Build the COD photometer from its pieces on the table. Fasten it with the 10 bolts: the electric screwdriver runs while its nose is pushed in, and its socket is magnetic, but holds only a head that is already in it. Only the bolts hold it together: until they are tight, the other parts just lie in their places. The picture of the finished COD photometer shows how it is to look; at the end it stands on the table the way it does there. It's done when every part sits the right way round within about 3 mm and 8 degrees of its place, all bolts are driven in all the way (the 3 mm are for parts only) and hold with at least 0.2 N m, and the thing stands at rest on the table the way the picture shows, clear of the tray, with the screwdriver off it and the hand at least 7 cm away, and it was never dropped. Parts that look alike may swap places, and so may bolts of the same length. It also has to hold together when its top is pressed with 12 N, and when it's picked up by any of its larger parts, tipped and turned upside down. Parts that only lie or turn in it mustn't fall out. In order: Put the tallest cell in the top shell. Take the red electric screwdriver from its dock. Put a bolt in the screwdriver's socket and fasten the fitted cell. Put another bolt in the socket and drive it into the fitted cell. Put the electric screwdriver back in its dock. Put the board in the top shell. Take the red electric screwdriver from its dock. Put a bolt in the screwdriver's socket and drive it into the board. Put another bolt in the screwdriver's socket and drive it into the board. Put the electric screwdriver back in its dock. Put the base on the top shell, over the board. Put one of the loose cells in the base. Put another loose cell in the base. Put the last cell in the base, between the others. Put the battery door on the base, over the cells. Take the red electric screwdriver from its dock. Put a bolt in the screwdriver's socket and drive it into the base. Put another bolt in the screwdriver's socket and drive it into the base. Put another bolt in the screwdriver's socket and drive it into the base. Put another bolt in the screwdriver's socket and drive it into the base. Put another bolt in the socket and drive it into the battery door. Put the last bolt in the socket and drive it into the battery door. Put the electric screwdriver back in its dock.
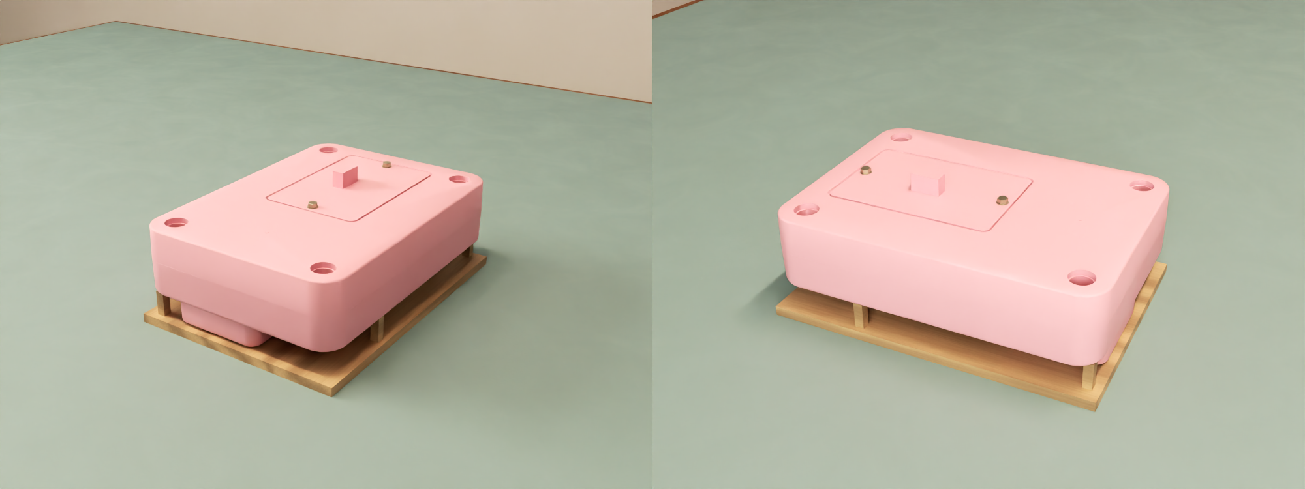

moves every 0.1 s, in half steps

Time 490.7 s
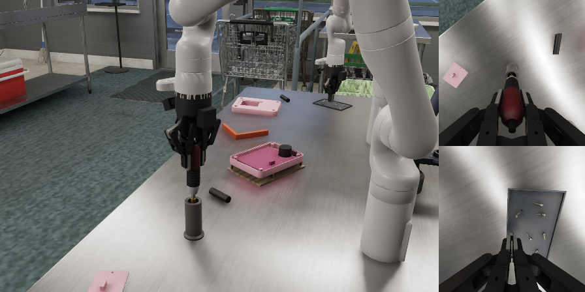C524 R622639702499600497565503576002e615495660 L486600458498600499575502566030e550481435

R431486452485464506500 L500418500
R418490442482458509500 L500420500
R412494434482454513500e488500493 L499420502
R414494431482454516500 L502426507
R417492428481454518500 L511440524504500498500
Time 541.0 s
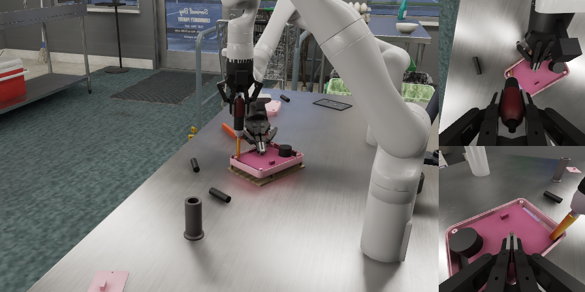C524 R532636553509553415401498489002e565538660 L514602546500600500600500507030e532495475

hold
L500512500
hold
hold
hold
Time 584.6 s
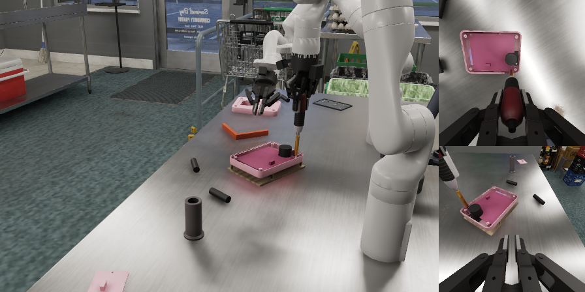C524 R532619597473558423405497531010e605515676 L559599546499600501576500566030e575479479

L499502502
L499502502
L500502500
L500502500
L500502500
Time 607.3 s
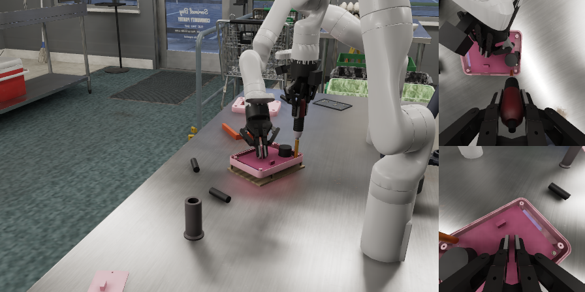C524 R532636546507570429401499489008e563522641 L559603546499600501576500565030e574480481

L501478498
L501470498
R500502510 L500460500
R498496524 L499462502
R494488542 L500464497
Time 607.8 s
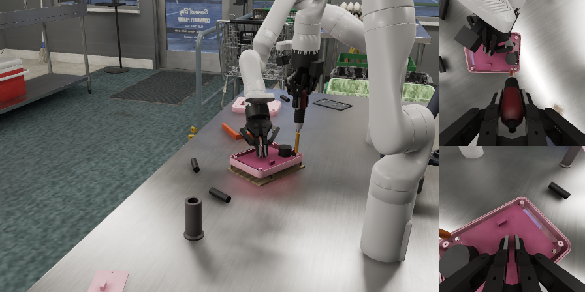C524 R532636548507570429401499489008e564522642 L559595546499600501576500566030e575478477

R492478548 L497462497
R495474550e526478516 L490470487
R494474552 L476478473
R496478553501502498500 L461488453
R496482556504504495500 L447492439
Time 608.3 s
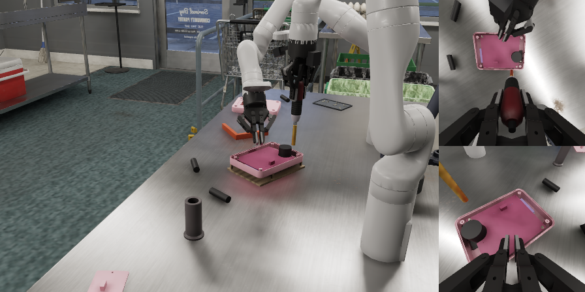C524 R531631559507570429401499489008e571516647 L556589542499600501576500565030e576476471

R498486566508510491507 L440494428
R501490581514520483500 L436492423
R506494597519528477513 L435492422
R507494606521532474500 L433494420
R507494609521534474506 L433494420
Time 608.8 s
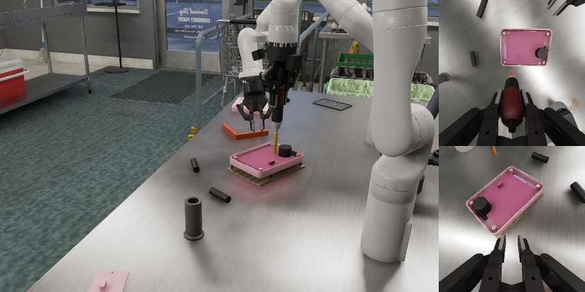C524 R531628581506577436401513506021e579507647 L539587523499600501576500565030e577474460

R507494609522534476500 L434494419
R509494610522536476506 L435492422
R509494610522536479500 L435492422
R506494610524538480506 L435490422
R507494609522538482500e512480479 L433492420
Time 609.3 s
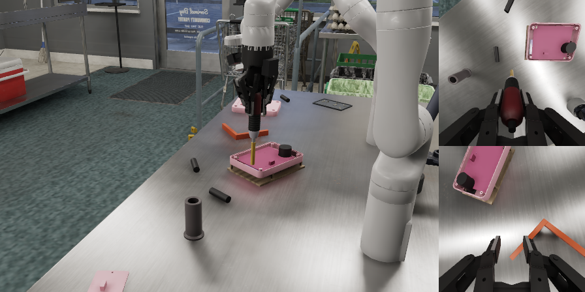C524 R534626613504588452415528545039e586500644 L520585500499600501576500565030e577473454

R507494609519538482507 L433492420
R506494610521538484500 L433492420
R508496612523540485506 L433492420
R506494610521540486500 L433492420
R509496610520542488506 L433492420e468506508
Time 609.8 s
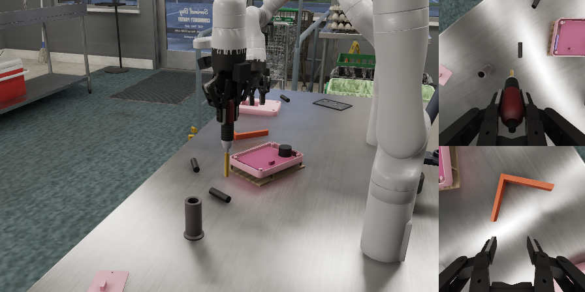C524 R536624639502594466439528574052e588497641 L505584481499600501576500565030e571474453

R507494609522542489500 L433492420
R506496610522542492504 L438494424
R506494607521542494500 L445496435
R507494609521542494500 L456496449
R504492609519542495500 L471496463
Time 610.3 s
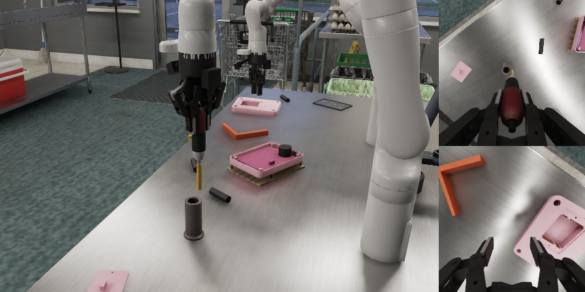C524 R538622671500599485478515596062e588498642 L488582460500600501576500565030e562476454

R505492612520542498500 L484498479
R508492612520544498500
R505494605518540499500
R504496593517536501500
R504496575514530501500
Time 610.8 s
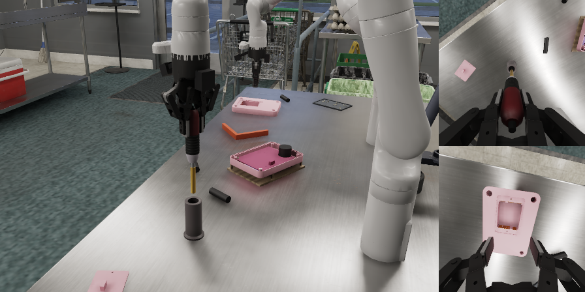C524 R539621696499600499512501599062e585502646 L486582458499600501575500566030e560477453

R503496551512520502500
R503500528507510501500
R501500511
hold
hold
hold
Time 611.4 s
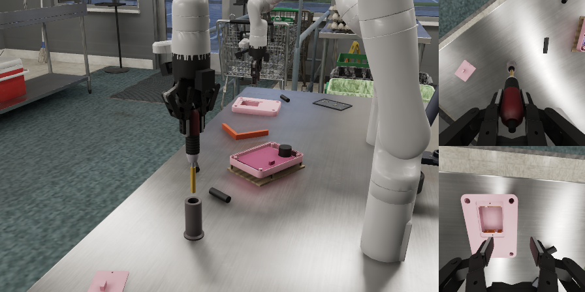C524 R540620706498600506525495597062e584503646 L486582458499600501576500566030e560477453

hold
hold
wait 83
R500512500 L500512500
R500526500 L500530500
R501546498 L500552500
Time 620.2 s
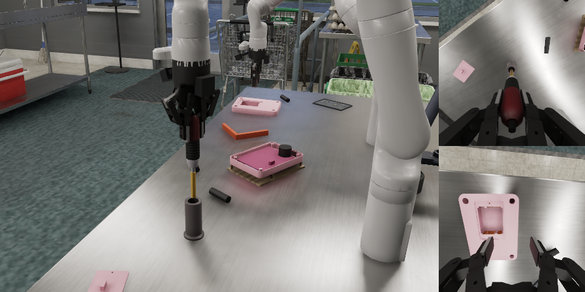C524 R540624706499600506525495597062e583504647 L486587458499600501576500566030e559477454

R502556501500502500500e481524511 L500564500
R503560500 L500572500
R501556498498500499500 L500570500
R498542499 L501558498
R500532500 L501542498
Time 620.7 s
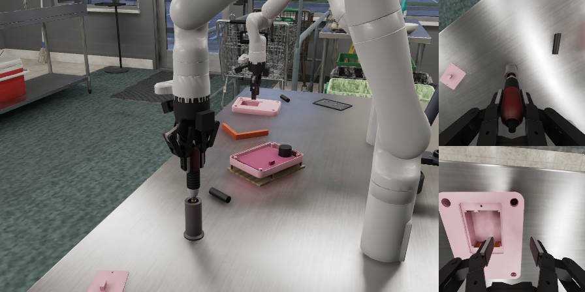C524 R540637706499600505526495597062e579510650 L486604458500600501576500565030e551480456

R502522501 L501526498
R500520500 L500518500
R500520500 L500514500
R500518500 L500512500
R500510500 L500508500
